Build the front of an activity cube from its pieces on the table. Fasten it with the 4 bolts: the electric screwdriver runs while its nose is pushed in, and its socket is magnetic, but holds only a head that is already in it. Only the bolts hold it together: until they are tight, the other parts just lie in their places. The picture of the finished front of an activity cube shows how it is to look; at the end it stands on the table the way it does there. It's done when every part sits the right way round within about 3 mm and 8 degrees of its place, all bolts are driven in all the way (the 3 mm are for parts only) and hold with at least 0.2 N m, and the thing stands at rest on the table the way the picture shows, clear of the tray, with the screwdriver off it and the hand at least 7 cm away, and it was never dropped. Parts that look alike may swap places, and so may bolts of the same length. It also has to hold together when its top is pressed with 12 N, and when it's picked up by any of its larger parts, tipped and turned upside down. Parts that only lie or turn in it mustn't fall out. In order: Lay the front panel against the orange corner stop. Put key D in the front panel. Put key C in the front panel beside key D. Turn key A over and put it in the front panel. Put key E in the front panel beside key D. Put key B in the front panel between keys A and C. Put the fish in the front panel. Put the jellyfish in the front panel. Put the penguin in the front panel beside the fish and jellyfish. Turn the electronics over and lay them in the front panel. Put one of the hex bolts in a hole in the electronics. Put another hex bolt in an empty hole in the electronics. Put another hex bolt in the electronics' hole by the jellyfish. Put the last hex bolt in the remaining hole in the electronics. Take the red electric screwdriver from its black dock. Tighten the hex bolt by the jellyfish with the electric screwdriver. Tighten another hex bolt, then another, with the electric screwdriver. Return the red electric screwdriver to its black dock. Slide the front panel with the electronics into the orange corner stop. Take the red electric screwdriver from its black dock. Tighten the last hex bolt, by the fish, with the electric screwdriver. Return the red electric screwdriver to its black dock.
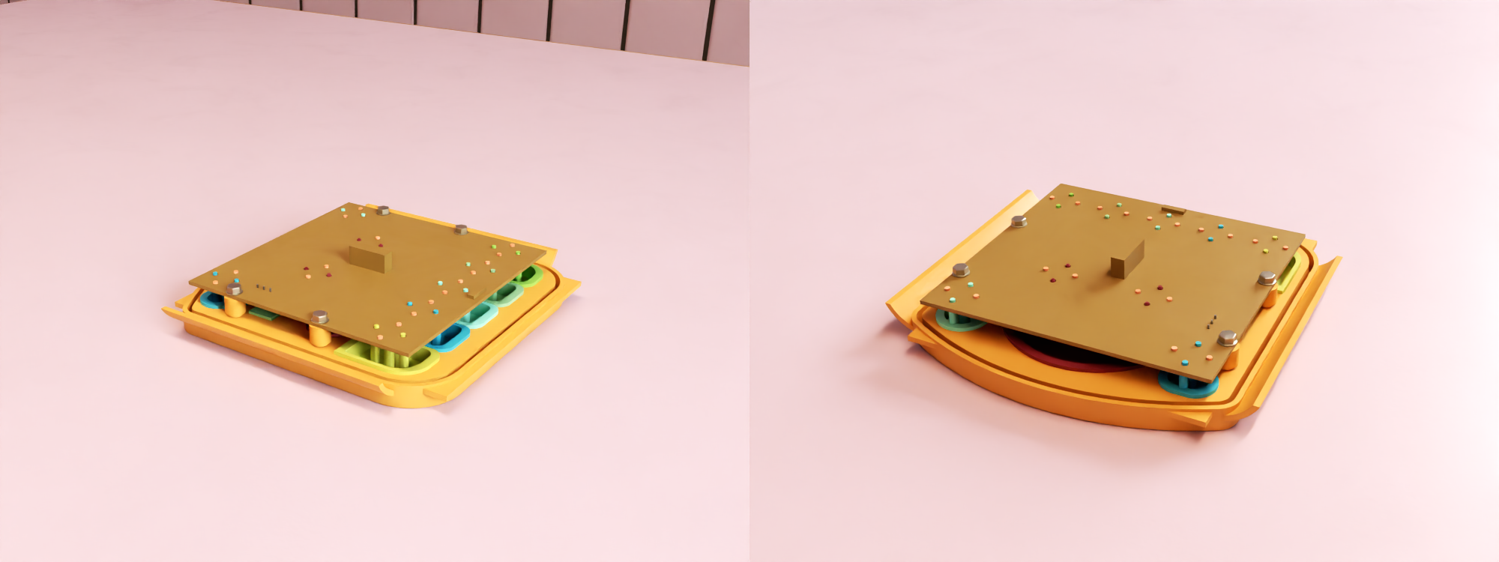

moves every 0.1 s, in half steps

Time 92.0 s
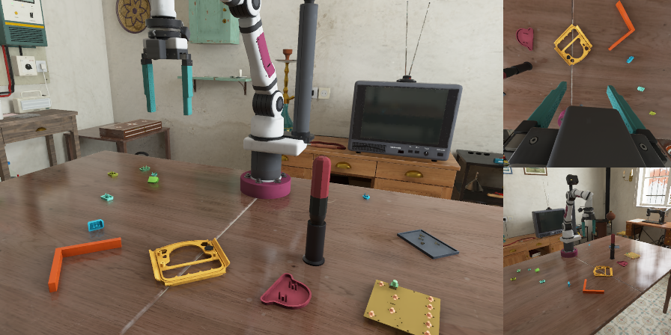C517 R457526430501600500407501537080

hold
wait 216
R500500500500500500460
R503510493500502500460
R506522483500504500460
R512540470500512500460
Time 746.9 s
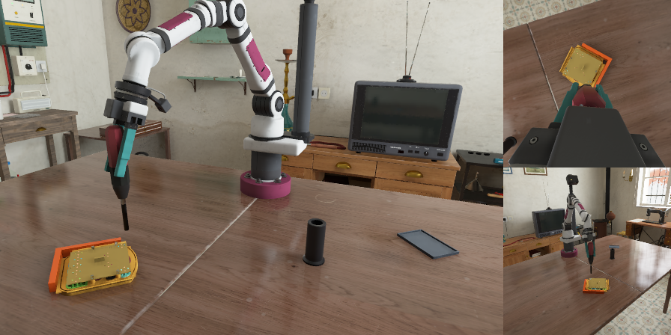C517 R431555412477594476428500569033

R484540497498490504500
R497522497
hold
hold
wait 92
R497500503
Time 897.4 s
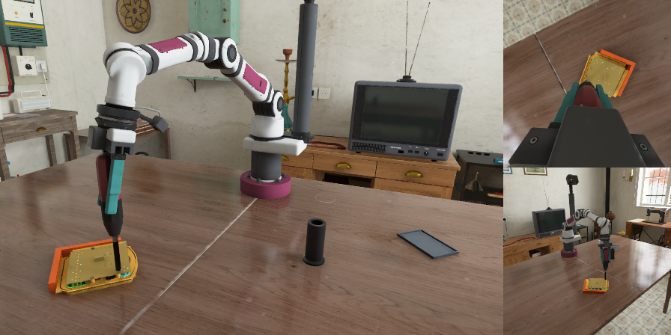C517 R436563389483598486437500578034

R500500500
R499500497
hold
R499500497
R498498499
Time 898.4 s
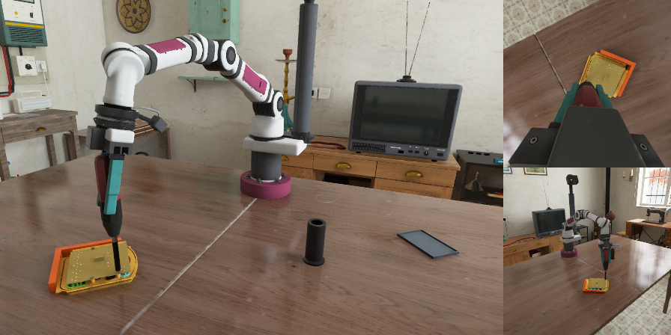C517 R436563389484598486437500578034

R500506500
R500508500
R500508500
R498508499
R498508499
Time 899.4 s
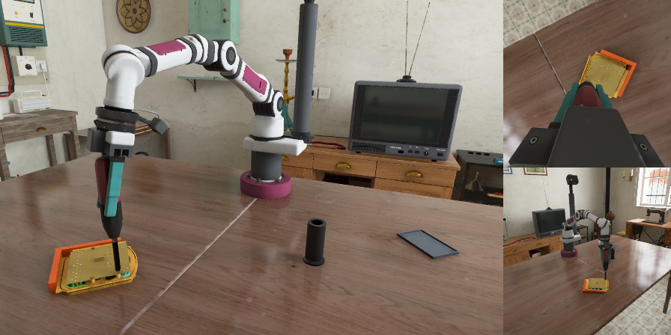C517 R436564389483598486437500577034

hold
hold
R500516500
hold
R501518498
hold
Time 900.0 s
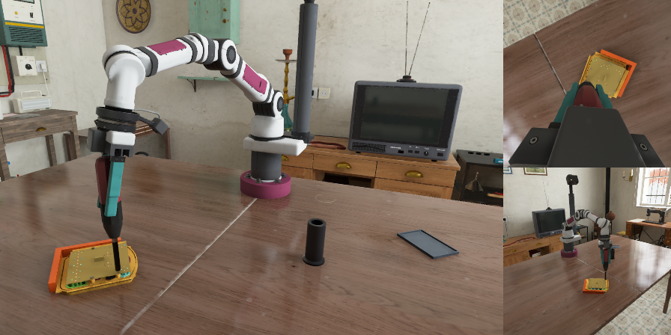C517 R436564389483598486437500577034

R501520498
hold
hold
R498522499
hold
hold
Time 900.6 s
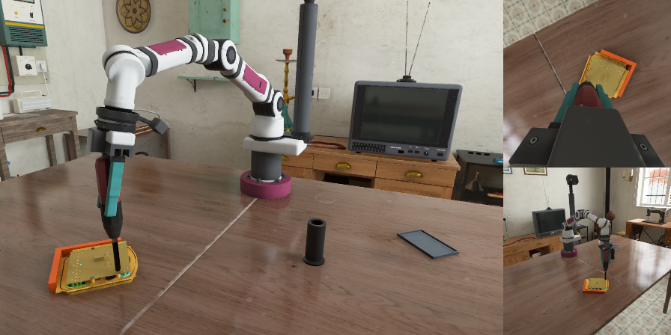C517 R436564389483598486437500577034

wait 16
R501520498
R503516499
R504512502
R503506503
R503500503
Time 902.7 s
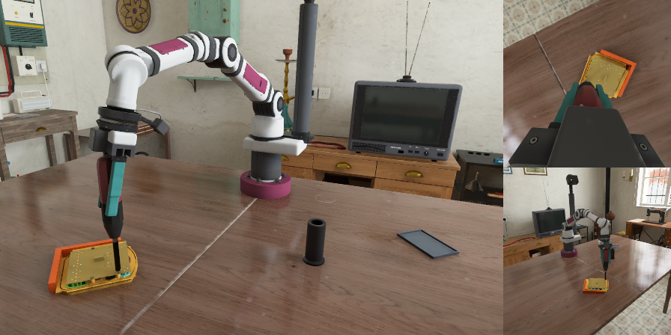C517 R436564389482597485437500577033

R503494503
R501494503
R500496504
R501496503
hold
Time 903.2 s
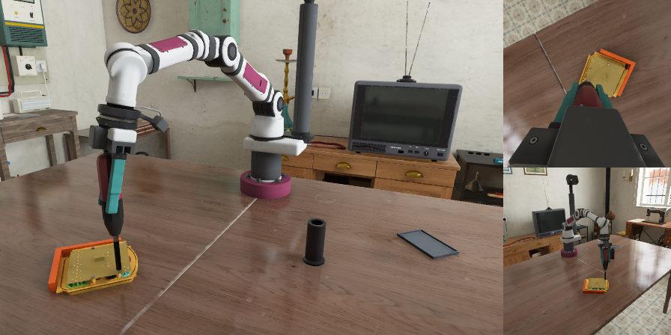C517 R436563389483597486437500577034

R500500500
hold
hold
R498500499
R497498497
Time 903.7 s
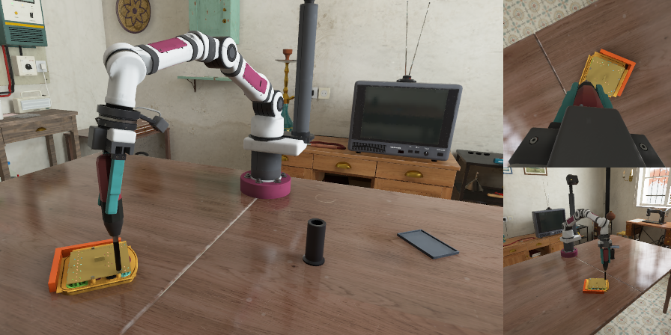C517 R436564389483598486437500578034

R498498495
R498498495
hold
hold
R500494500
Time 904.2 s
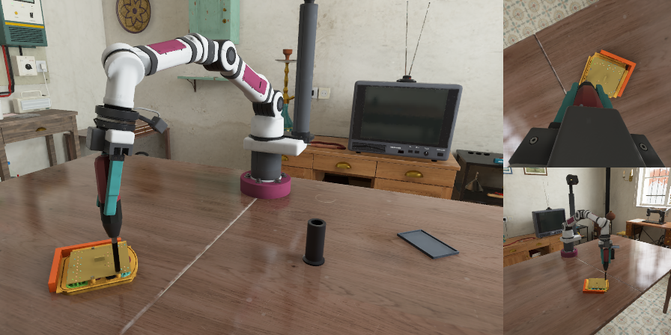C517 R436564388483598486437500578034

hold
R502498501
R500502500
R500504500
R498504499
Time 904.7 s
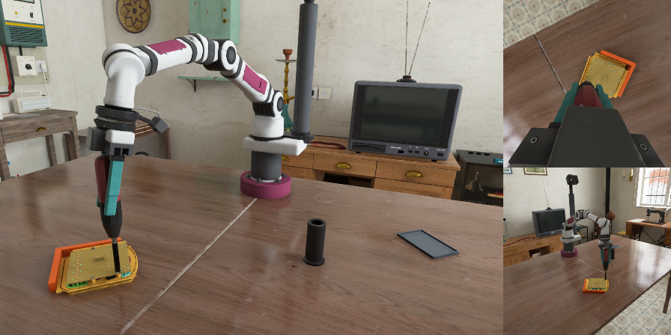C517 R436564388483598486437500578034

R500508500
hold
R500508500
R500508500
R502508501
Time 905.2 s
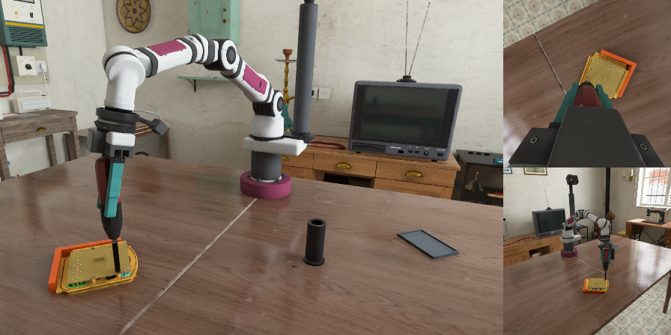C517 R436565389483598486437500577034

hold
R502508501
R500510500
hold
hold
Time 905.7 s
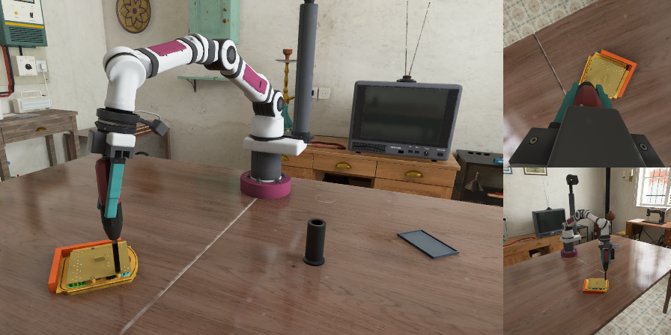C517 R436565389483597486437500577034

R500510500
hold
R500510500
hold
R500510500
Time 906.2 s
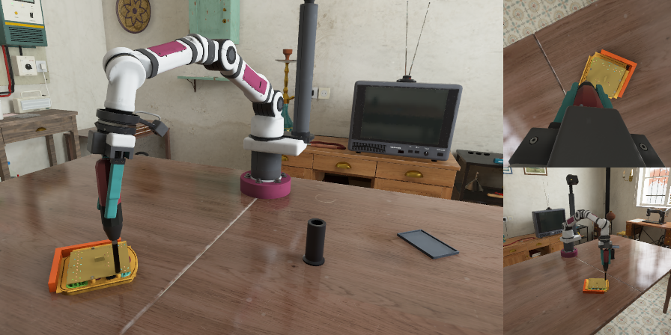C517 R436565389483598486437500577034

R500512500
R501512498
hold
R501512498
hold
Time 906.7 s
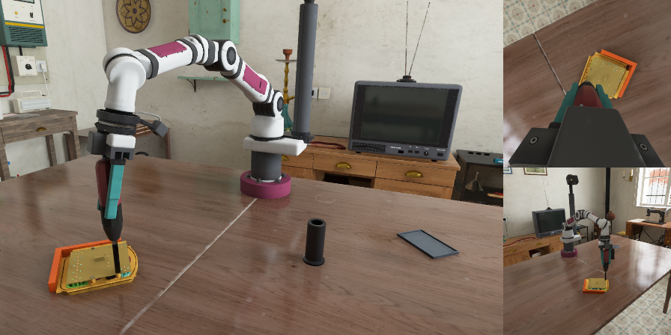C517 R436566388483598486437500577034

R500512500
hold
R500512500
hold
hold
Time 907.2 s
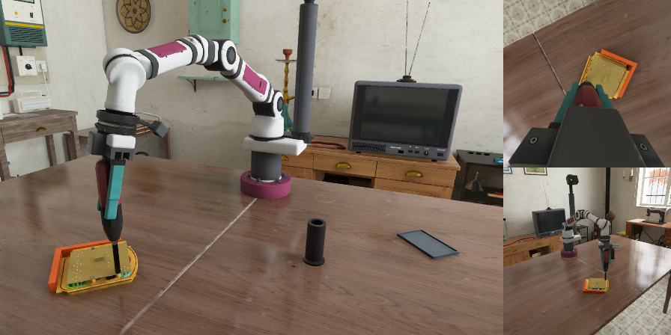C517 R436566388483598486437500577034

R501512498
hold
hold
hold
hold
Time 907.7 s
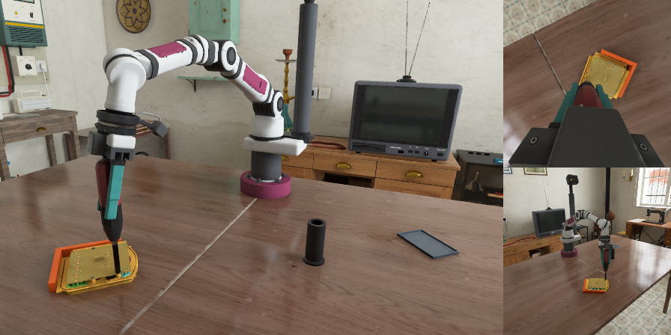C517 R436566388483598486437500577034

hold
hold
hold
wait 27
R500512500
R497506503496500498500
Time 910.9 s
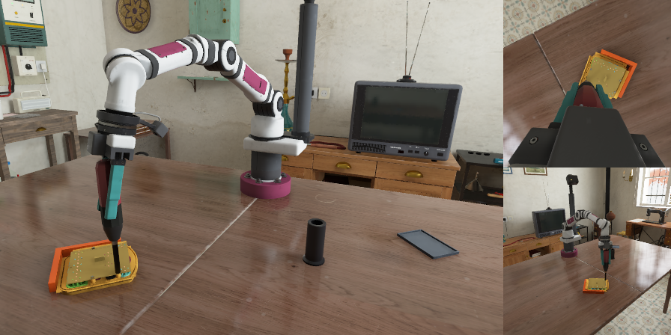C517 R436566388483598486437500577034

R492496507491502496500
R484492515484500492500
R479496526475500488500
R480502533470500488500
R484504539472502489500
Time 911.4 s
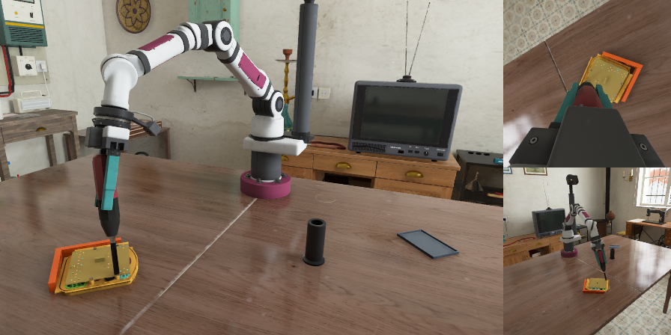C517 R432565394492593464438524574033

R487506538476502489500
R488506536481500489500
R489502528484500492500
R494496517493500497500
R498488504502500501500
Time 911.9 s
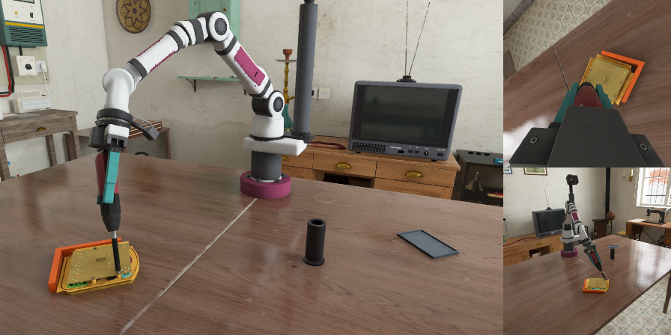C517 R430566400498587450440539570034

R503482493507500503500
R516478494509500504500
R531478499
R554472507504498502500
R577464509505498503500
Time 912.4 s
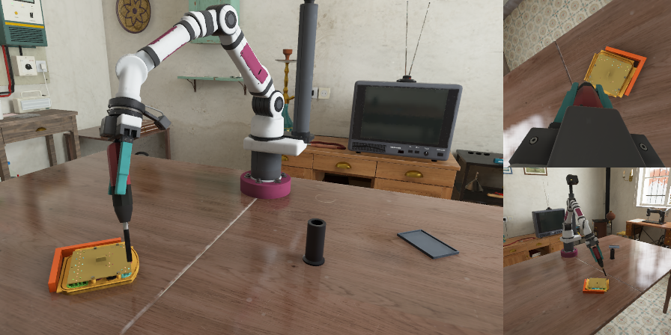C517 R437561400496589455439534572033

R594458511507496503500
R601460510507496503500
R605464511510494502500
R608466515510494502500
R608466515510494502500
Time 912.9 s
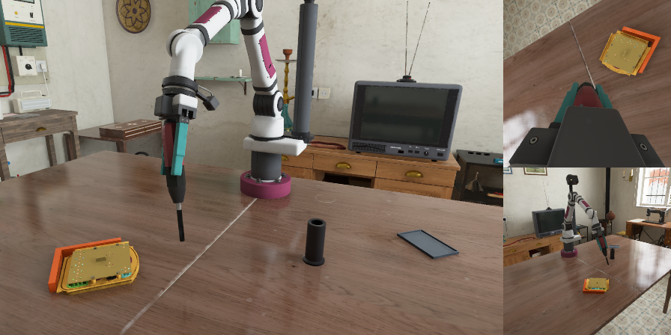C517 R465551403493592462435525572034

R606468514511494505500
R606472514511494505500
R607476517512494503500
R610478516512494503500
R609480511512494503500
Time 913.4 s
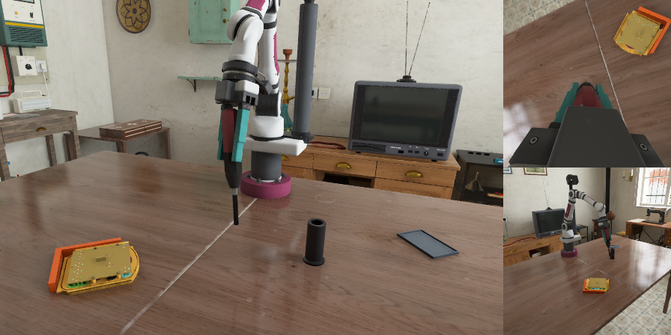C517 R490545406490595470431515571033

R608480510510494502500
R608474515510494502500
R611472516510494502500
R615478514510494502500
R615492514510494502500
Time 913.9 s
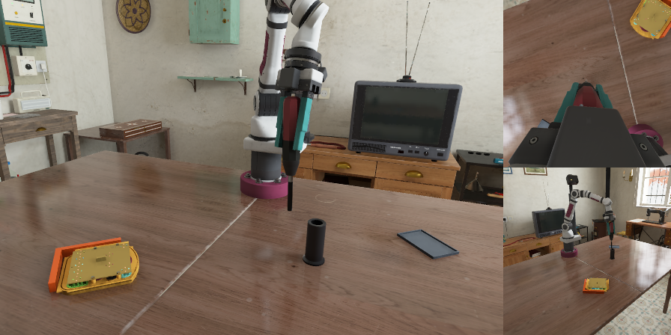C517 R521539409486597478427505568033

R612508515510494502500
R585540511508496502500
R546576506506496501500
R514598504
R500598504
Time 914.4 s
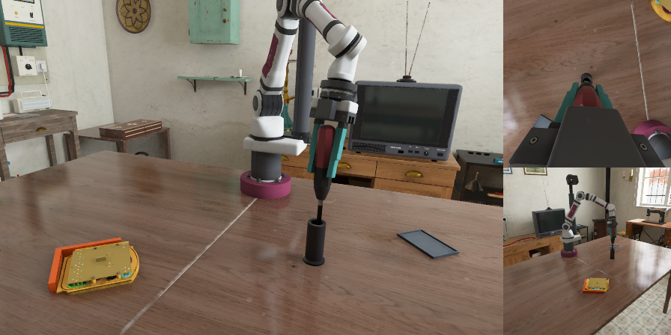C517 R536555411485597483424500565034

R497578503
R497556501
R497538501
R500528500
R502516501
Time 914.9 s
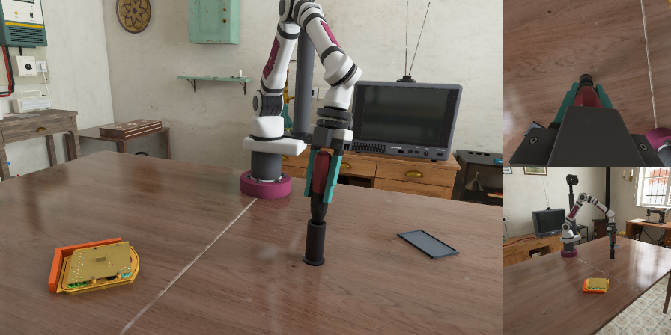C517 R535566411485597483424500565034

R502518501
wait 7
R502520501501502498523
hold
hold
R500508500498500499500
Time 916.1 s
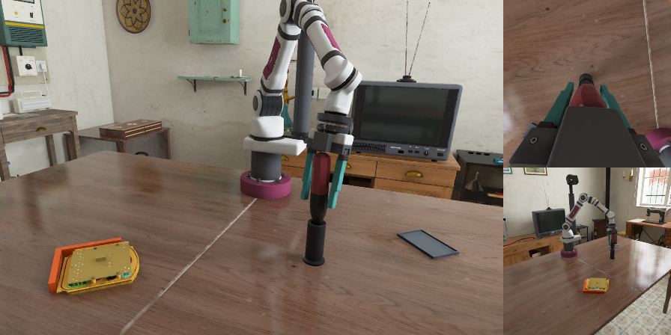C517 R535568411485598484425499566057

hold
hold
R502490501
R503472503
R507450508
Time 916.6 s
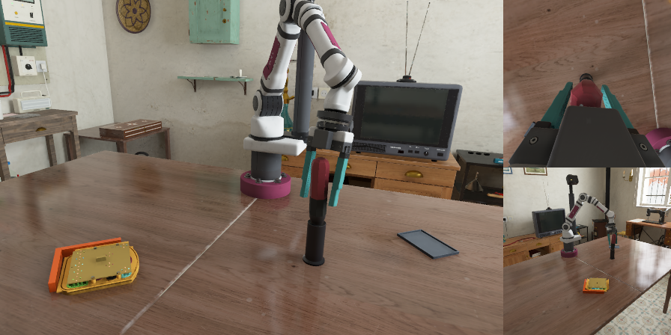C517 R536567411485597483425500566057

R509426513
R510412516
R511406514
R511416514
R508438510
